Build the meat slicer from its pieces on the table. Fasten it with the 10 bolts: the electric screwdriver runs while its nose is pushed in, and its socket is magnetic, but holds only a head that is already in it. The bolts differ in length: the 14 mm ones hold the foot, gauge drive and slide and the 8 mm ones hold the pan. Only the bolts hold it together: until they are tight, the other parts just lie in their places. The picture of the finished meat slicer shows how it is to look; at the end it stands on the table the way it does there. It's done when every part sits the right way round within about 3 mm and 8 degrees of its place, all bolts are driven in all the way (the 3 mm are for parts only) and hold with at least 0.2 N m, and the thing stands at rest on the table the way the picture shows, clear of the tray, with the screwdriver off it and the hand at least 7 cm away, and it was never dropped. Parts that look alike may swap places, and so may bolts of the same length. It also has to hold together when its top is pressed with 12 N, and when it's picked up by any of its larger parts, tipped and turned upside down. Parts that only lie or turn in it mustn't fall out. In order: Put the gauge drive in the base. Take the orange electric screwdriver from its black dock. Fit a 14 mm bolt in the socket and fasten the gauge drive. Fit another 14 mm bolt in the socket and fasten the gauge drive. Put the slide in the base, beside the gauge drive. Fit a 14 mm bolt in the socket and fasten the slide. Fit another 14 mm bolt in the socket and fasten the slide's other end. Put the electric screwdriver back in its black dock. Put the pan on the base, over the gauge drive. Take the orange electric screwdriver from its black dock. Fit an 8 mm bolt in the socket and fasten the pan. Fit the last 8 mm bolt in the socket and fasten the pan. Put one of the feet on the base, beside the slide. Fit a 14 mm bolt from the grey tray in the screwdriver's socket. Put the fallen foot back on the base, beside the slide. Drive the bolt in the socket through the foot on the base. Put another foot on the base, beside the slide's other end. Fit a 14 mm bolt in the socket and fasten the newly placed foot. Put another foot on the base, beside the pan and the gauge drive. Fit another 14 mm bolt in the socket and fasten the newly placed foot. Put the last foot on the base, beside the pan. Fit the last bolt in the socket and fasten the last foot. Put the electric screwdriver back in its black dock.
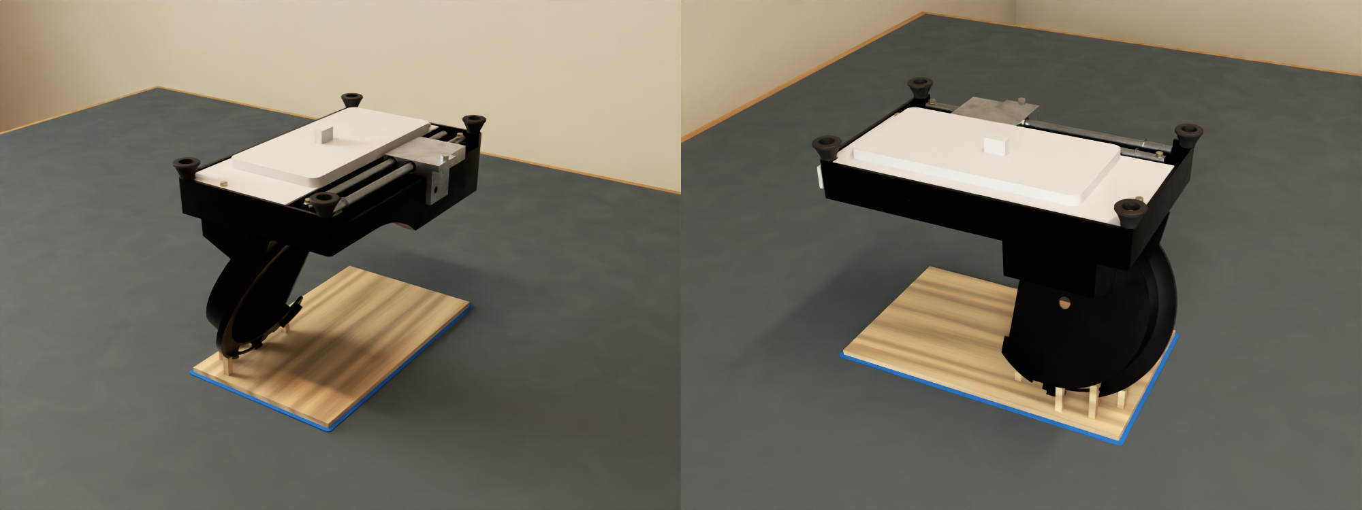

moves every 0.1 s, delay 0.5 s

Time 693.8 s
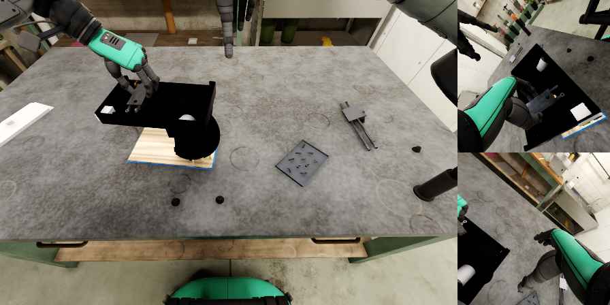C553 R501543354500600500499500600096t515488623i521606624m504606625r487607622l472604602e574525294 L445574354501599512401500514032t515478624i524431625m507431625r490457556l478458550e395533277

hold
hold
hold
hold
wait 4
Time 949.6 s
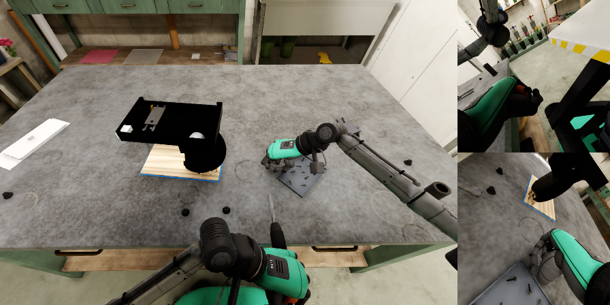C551 R536631339501600500405501530000t517540605i519553607m507545564r490542557l478541552e598580260 L529621252518596477402519505000t536435602i520464571m505465571r491469565l478469561e427603230

R500504499i500497499 Lt498491495
Rt500501500i500499500
Rt500499500i500501500
R500498500
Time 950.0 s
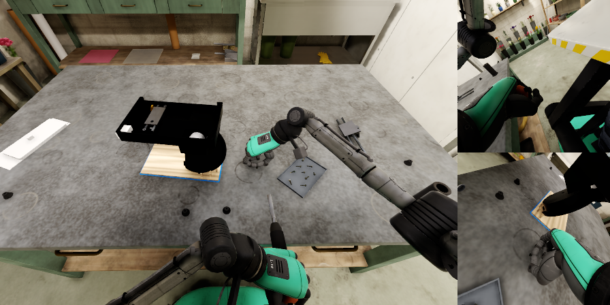C551 R524634343504600499400504500000t518540606i519553607m507545564r490542557l478541552e584579273 L529621252518596477402519505000t536435602i520464571m505465571r491469565l478469561e427603230

R500493501t500498500i500502500
R500488506t500499500i500502500m500500501r500500501l500500501
R499487509m500499505r500499504l500499504
R499491507t500499501m500500506l500499503
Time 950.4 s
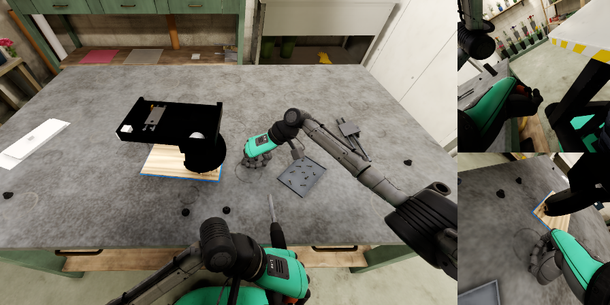C550 R523634343504600499400504499000t518540605i519553607m507545564r490542557l478541552e583580274 L529621252518596477402519505000t537436603i520464571m505465571r491469565l478469561e427603230

Ri500501501m500500506r500500504l500500503 Lt497490493
Rm500500505r499500503l500500502
Ri499501500r500500502
Rm500500502r500500502l500500502
